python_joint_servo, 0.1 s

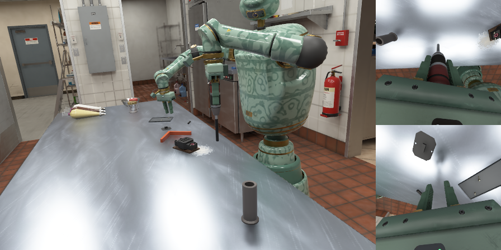R joints 108 66 -124 91 -110 85 -39, 449 -448 88, -14 -4 -99, 59 -80 -5, 26. L joints 103 63 -78 108 144 -130 -103, 459 322 292, 1 0 -100, -28 -96 0, 34. Torso joints 293. Base. Camera 804 1164 480, -27 -92 -28, -95 30 -8
right.servo_j([1.888, 1.150, -2.169, 1.593, -1.926, 1.491, -0.675])
right.gripper.move(0.026)
left.servo_j([1.796, 1.092, -1.365, 1.891, 2.506, -2.271, -1.790])
left.gripper.move(0.034)
torso.move(0.293)
base.move(0.000, 0.000, 0.000)

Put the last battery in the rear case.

right.servo_j([1.910, 1.381, -2.165, 1.811, -1.974, 1.397, -0.769])
right.gripper.move(0.029)
left.servo_j([1.799, 1.091, -1.366, 1.891, 2.508, -2.273, -1.788])
left.gripper.move(0.024)
